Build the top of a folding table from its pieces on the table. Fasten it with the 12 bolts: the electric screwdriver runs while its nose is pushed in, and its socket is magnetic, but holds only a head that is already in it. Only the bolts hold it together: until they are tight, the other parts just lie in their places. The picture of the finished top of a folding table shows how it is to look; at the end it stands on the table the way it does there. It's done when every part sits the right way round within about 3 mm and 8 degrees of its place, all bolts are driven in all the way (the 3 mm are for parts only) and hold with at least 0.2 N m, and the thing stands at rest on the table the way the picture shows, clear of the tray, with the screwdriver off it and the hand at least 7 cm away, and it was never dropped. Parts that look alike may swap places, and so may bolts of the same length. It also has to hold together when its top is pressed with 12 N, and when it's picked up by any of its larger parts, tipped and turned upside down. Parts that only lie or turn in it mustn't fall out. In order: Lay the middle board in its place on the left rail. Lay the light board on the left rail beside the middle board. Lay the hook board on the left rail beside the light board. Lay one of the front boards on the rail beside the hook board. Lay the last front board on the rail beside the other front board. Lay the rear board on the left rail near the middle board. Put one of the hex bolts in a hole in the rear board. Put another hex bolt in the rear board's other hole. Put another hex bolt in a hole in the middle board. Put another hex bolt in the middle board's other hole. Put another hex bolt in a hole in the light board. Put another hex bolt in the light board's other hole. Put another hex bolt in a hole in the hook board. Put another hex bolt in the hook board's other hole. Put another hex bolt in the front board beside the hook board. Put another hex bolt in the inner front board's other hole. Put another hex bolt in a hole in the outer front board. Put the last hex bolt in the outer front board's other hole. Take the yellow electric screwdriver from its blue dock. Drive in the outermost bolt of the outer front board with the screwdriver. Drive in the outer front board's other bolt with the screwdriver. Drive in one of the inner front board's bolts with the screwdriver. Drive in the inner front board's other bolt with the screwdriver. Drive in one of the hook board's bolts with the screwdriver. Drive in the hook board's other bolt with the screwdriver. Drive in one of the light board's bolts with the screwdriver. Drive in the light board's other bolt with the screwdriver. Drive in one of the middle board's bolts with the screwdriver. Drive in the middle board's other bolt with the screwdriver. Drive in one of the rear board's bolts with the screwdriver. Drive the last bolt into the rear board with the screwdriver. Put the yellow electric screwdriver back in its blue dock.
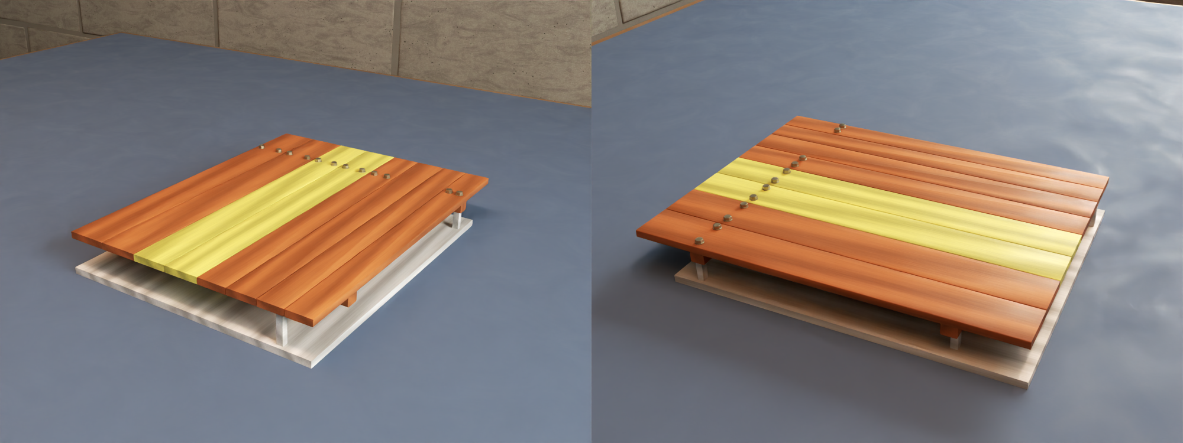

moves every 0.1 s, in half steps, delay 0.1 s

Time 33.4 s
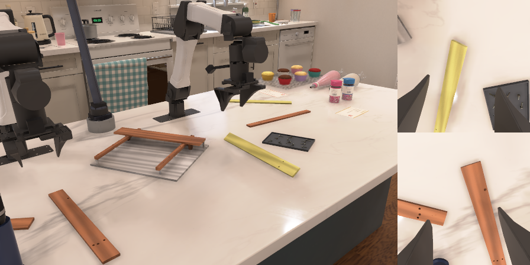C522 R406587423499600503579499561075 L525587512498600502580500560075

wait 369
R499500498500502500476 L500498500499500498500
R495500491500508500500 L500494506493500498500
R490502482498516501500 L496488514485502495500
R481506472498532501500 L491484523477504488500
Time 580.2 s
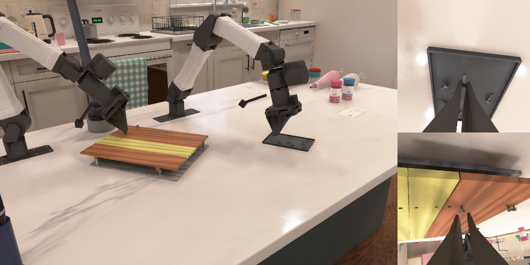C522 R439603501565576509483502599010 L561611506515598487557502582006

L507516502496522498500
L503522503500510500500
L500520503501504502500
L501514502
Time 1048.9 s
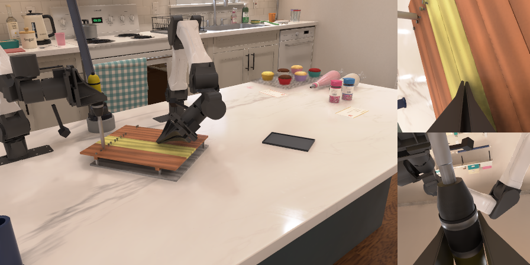C522 R435567477590499544456501590031 L467602481425562477552577537002

R504490499
R503486503
R500488503
R498490504
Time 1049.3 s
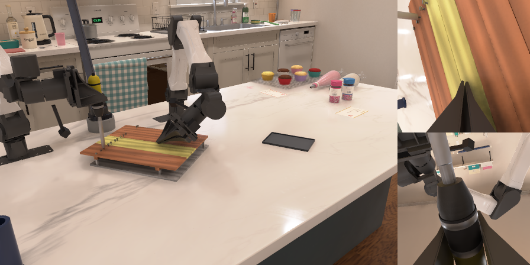C522 R436568477590500543457501590031 L467602481425562477552577537002

R497490503
R494490500
R497490497
R502490496
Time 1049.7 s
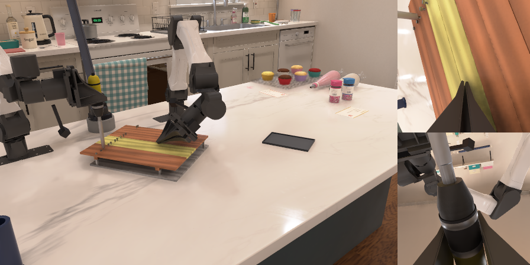C522 R435568477590500543457501590031 L467602481425562477552577537002

R502490499
R500490503
hold
hold
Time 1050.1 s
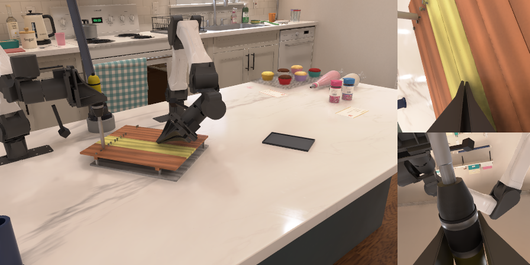C522 R436568477590500543457501590031 L467602481425562477552577537002

hold
R500490503
hold
hold
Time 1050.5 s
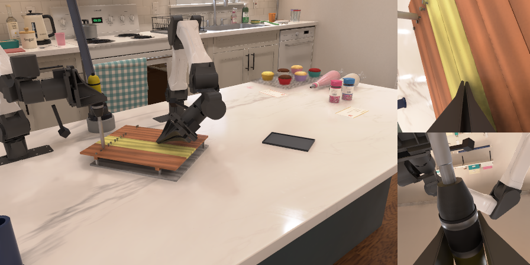C522 R436568477590500543457501590031 L467602481425562477552577537002

hold
hold
hold
hold
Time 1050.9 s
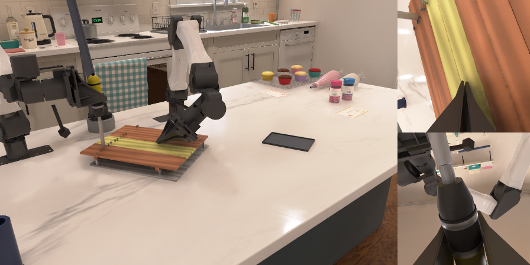C522 R436568477590500543457501590031 L467602481425562477552577537002

hold
hold
hold
R500494500499500498500
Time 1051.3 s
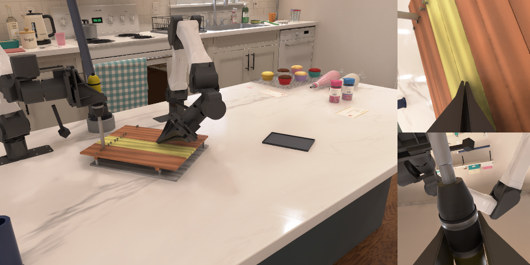C522 R436568477590500543457501590031 L467602481425562477552577537002

R502502499501500502500
R498512501504500505500
R497522503507500508500
R494536502510500512500
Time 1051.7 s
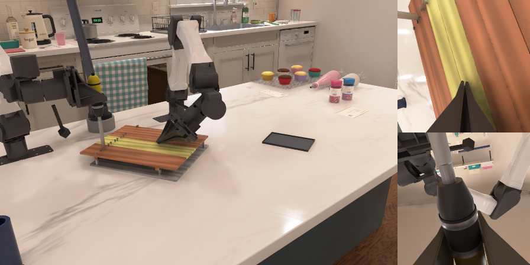C522 R436568477590500543457501590031 L467602481425562477552577537002

R491550505516502518500
R490558506517502520500
R487564509520502523500
R485566507
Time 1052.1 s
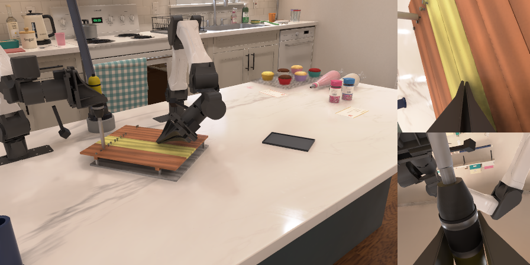C522 R436569477590500543457500590031 L467602481425562477552577537002

R484564509518500524500
hold
R485566510519500526500
hold
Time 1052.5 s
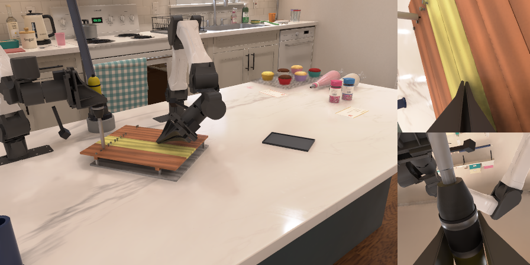C522 R436569477590500543457500590031 L467602481425562477552577537002

R484566509
hold
R487568509
hold
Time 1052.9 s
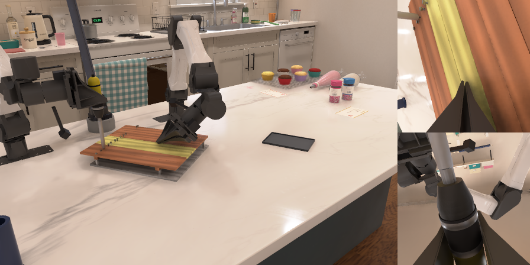C522 R436569477590500543457499590031 L467602481425562477552577537002

hold
R484566509
hold
R485566510
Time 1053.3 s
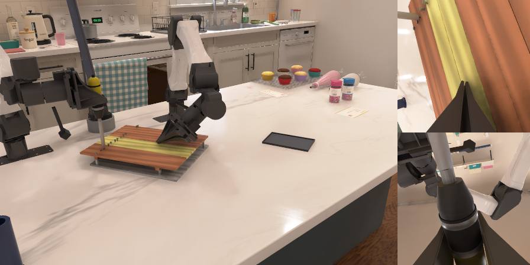C522 R436569477590500543457500590031 L467602481425562477552577537002

hold
R484566509
hold
hold
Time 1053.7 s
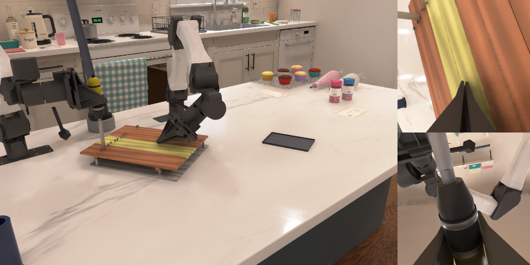C522 R436570477590500543457500590031 L467602481425562477552577537002

hold
hold
R485570510
hold
